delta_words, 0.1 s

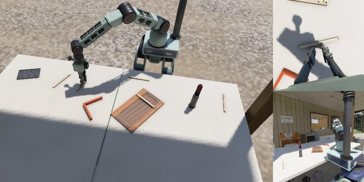R -316 1001 966, 0 100 0, 18 0 98, 24. Base. Camera 1035, 4 75 66, 100 -5 0

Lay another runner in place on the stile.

R left 2 up 3 ccw 11 B500500500
